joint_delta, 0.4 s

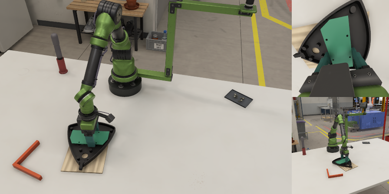R joints -10 28 -15 115 0 45 56, 379 -19 33, -1 0 -100, -98 -18 0, 69. Camera 1006 356 878, -72 -18 -67, -24 97 0

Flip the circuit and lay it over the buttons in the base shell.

R500507500498501493500490
